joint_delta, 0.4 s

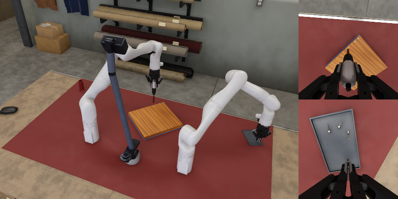R joints -29 55 33 78 -32 57 85, 461 -740 803, 0 0 -100, 28 -96 0, 2. L joints 46 37 31 72 -18 75 -20, 534 58 990, 0 0 -100, 7 -100 0, 29. Camera -997 -499 2074, 74 29 -60, 37 -93 1

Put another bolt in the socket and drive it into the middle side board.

R500500500500500500500498 L498498500491501510499486
